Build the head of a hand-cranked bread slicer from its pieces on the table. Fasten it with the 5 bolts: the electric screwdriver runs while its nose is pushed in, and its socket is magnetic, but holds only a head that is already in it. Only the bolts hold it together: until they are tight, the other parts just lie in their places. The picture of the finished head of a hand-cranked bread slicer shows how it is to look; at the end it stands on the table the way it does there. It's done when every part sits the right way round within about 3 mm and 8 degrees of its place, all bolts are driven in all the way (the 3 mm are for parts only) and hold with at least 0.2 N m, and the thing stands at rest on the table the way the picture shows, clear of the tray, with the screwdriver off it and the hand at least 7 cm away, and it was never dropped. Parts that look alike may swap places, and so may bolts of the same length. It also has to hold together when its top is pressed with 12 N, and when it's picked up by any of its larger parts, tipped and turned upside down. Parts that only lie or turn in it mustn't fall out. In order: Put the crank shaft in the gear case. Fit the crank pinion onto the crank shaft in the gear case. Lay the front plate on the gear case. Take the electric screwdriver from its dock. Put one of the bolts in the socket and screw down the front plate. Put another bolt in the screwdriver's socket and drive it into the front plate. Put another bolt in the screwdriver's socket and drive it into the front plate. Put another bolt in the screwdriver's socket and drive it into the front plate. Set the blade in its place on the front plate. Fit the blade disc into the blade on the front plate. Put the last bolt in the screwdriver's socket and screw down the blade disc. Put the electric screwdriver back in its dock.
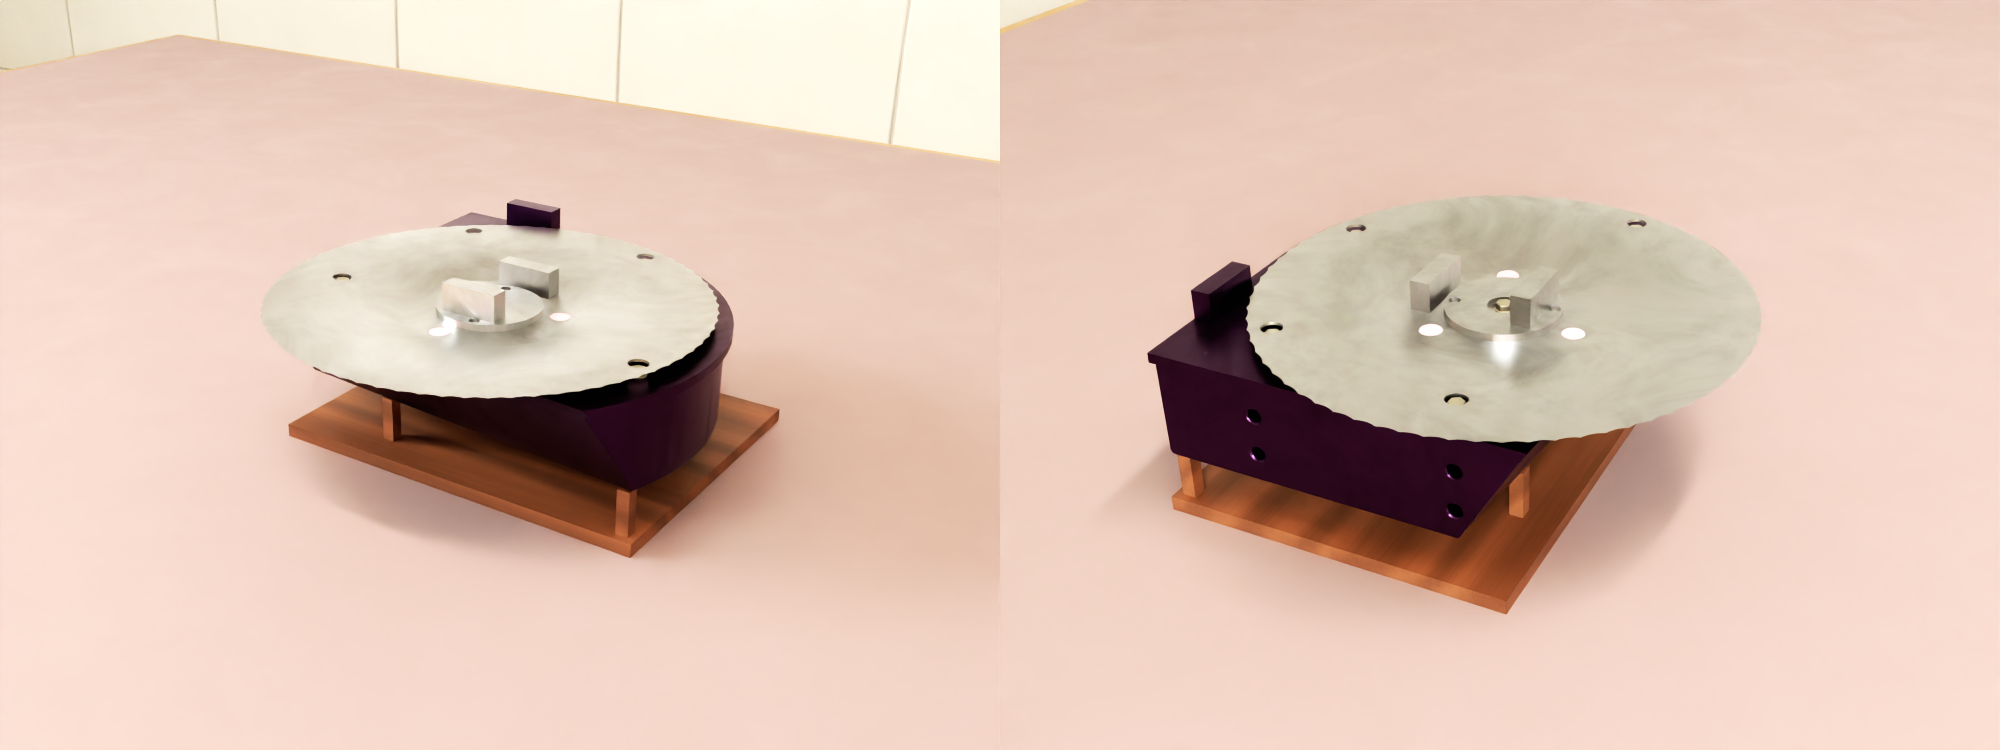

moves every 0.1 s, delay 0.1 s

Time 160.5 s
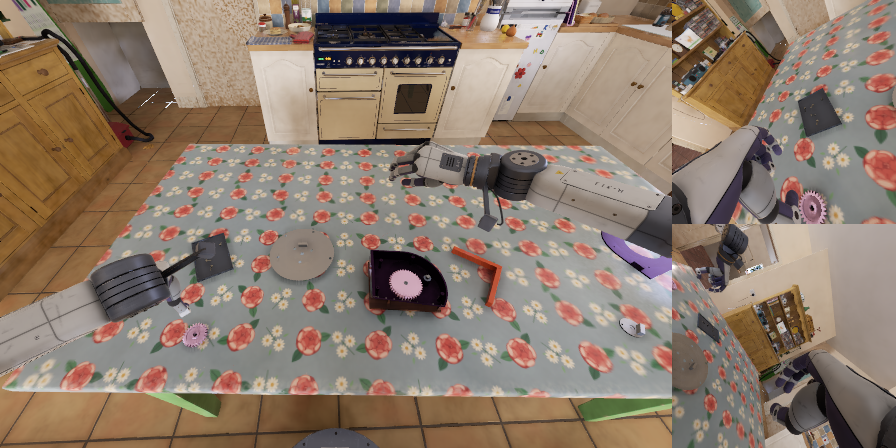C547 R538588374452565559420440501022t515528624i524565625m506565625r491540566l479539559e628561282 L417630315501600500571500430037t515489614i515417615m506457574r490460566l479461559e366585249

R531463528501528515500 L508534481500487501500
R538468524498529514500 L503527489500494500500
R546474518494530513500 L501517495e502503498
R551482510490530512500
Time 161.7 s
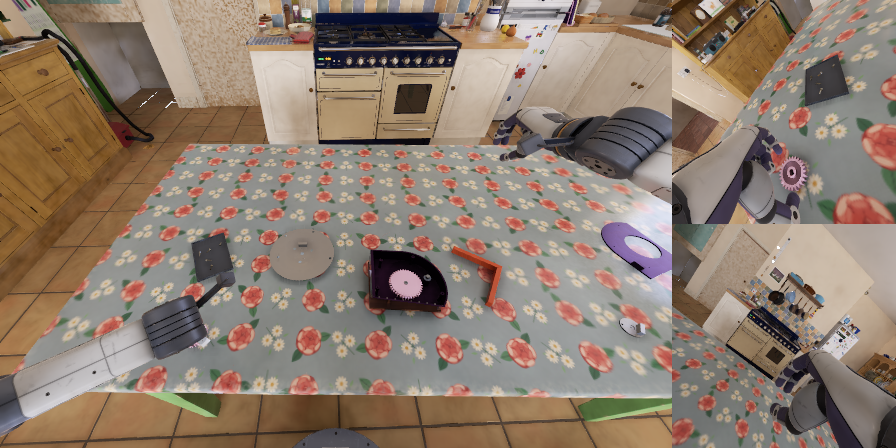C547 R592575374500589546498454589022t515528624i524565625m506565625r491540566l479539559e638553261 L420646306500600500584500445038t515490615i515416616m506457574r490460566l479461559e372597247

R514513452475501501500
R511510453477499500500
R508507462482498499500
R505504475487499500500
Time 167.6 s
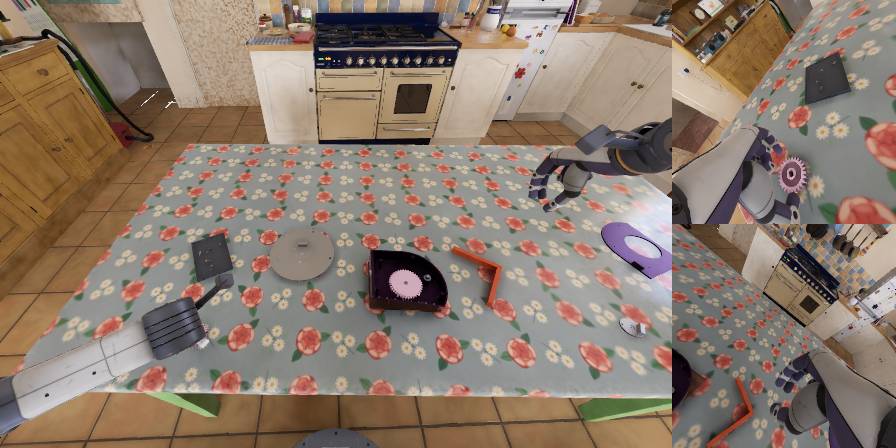C547 R600583344500600500500500600022t515528624i524565625m506565625r491540566l479539559e640552250 L419649306500600500584500445038t515490615i515416616m506457574r490460566l479461559e371596246

L500510499500500500500
L500508500
L500505501
hold
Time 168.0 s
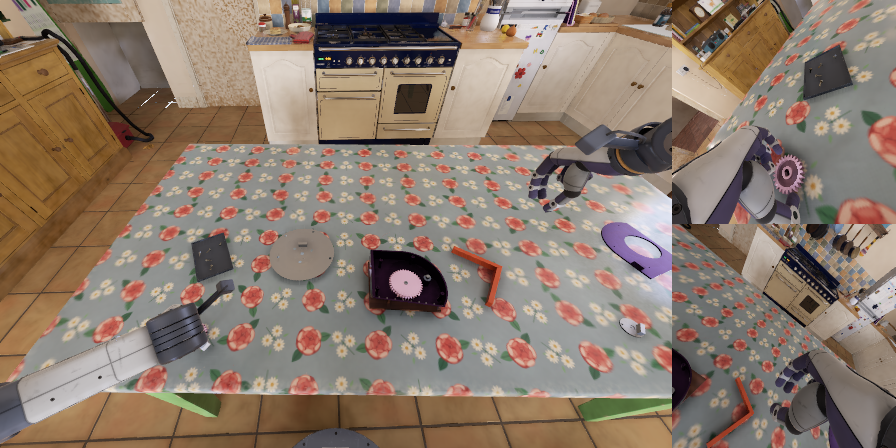C547 R600583344500600500500500600022t515528624i524565625m506565625r491540566l479539559e640552250 L418653306500600500584500446038t515490615i515416616m506457574r490460566l479461559e371597245

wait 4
Lt500500499i500501499
L500502500
L500503500t500499499i500501500
L500504500t500496499i500504500m500500499r500500499l500500499
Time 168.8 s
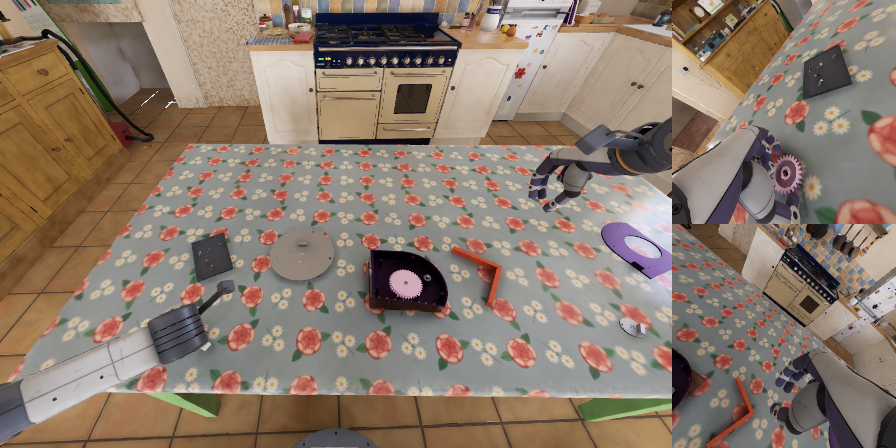C547 R600582344500600500500500600022t515528624i524565625m506565625r491540566l479539559e641552250 L418654307500600500584500446038t515490614i515417615m506457574r490460566l479461559e372597245

L500503500t500492499i500507499m500500497r500500497l500500498
L500503499t501489498i501511498l501500497
L500504499t501490499i501511498m500500497r500500497
L500503499t501492498m500500497r500500497l501500497
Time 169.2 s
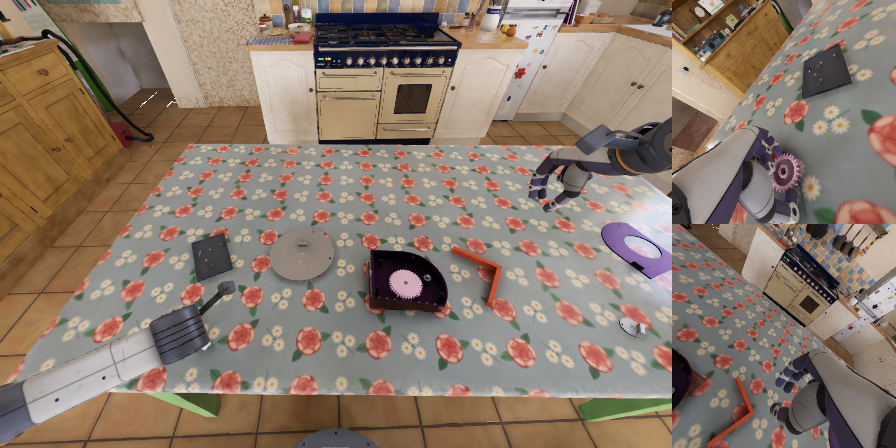C547 R600583345500600500500500600022t515528624i524565625m506565625r491540566l479539559e640552250 L418654307500600501584500446031t515484613i515420615m506457572r490460564l479461557e372597245

Li501510498m500500497r500500497
Lm500500497r500500497l500500498
L501503499m500500497r500500497l500500498
L501503498t501492498i502509497m500500497
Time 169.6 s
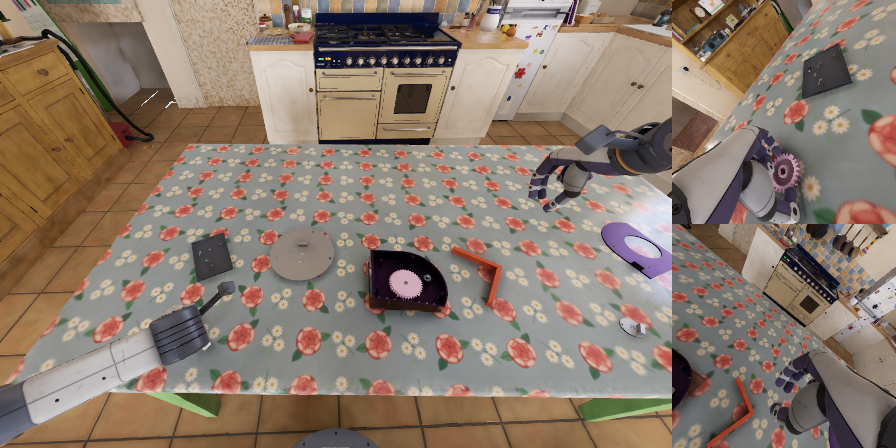C547 R600583344500600500500500600022t515528624i524565625m506565625r491540566l479539559e641552250 L418655307500600501584500446030t515484612i515421614m506457568r490460560l480461554e372597245

Lm500500497r500499498l500499498
L501503498m500500497r500499498
Lt500492498m500499498
Lm500499498r500499499l500499499
Lm500499499
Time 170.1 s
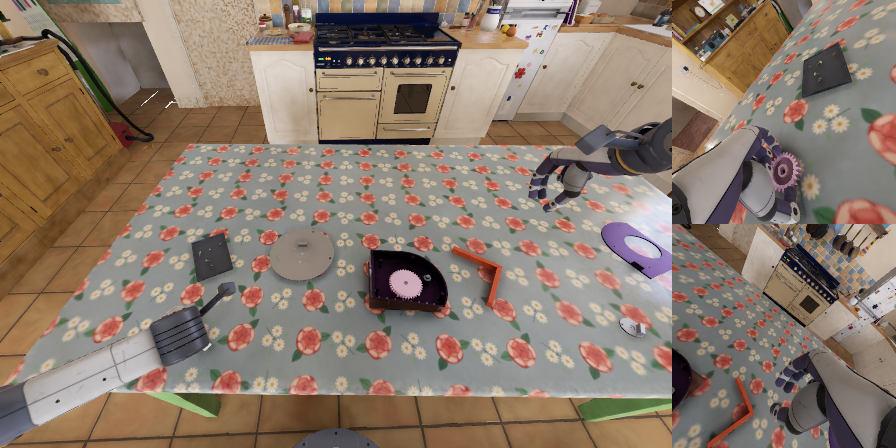C547 R600582344500600500500500600022t515528624i524565625m506565625r491540566l479539559e641552250 L418655307500600501584500446030t515483611i516421613m506456564r490459557l479460552e372598245

Lm500499499r499499499
Lr499499499l499499500
hold
Lr500498499
hold
Lt500496499i500505499r500499500
L501500499t501500500i500501500r500501500
Lt500501501i500499501
L500501500r500501500
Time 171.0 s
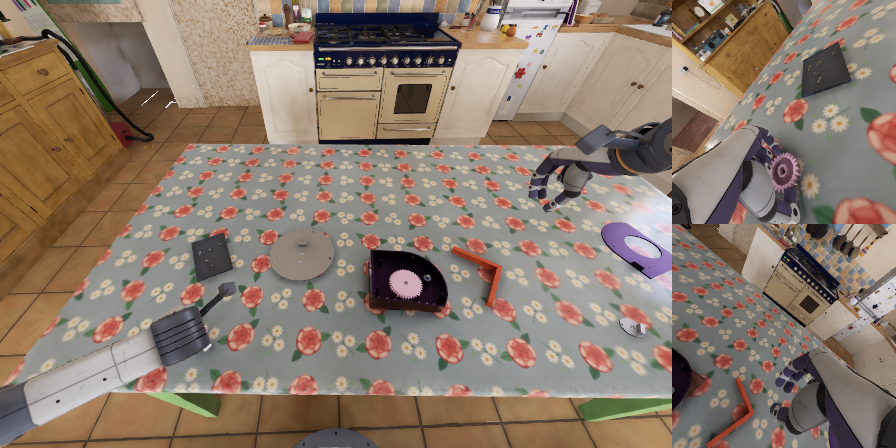C547 R600583344500600500500500600022t515528624i524565625m506565625r491540566l479539559e640552250 L418655306500600500584500446032t516484611i515420613m506455563r490457556l478458551e372598245

L499502500t500500499i500501499m500502511r500502510l501502508
L498503500t500496498i500504499m500502509r500502508l501502506
L498504500t500493498i501507498m500501504r500500503l501501502
Lt500494499m500500497r500500497
